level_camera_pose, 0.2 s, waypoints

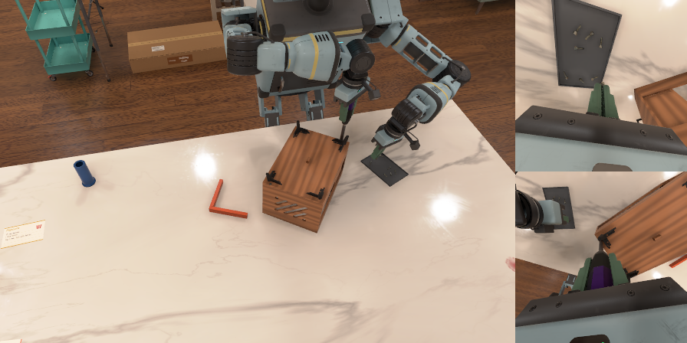R 271 803 913, 1 100 0, -70 1 -72, 29. L 415 1018 939, -25 97 3, -81 -19 -56, 3. Base. Camera 1082, -1 76 65, 100 1 0
R568701478501600500430501428029 L604754485475597503419481444003 B500500500

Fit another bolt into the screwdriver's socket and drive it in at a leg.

R568702478500600500430500429000 L601752486464593504446483418005 B499500500
